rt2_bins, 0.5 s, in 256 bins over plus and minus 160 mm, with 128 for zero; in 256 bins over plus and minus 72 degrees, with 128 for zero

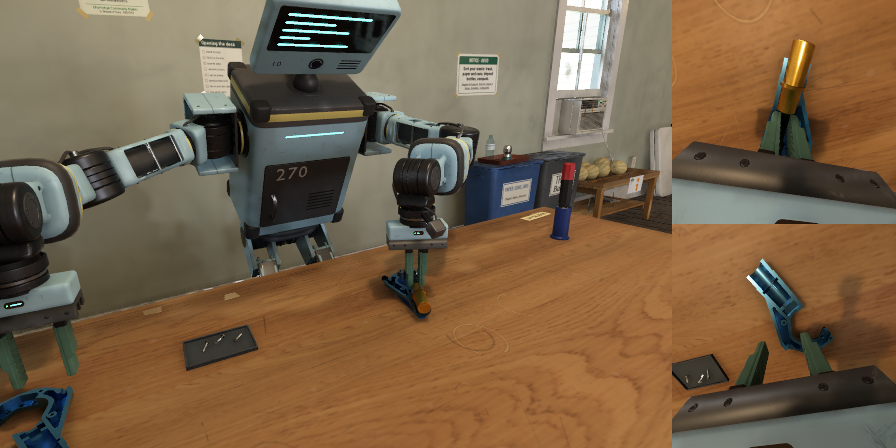R 568 -586 836, -1 0 -100, -9 -100 0, 46. L 566 20 803, 1 0 -100, -49 -87 0, 11. Base. Camera 1115 -438 1143, -85 44 -29, 47 88 -5

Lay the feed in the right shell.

0 128 128 128 128 128 128 148 128 128 125 128 128 128 254 128 128 128
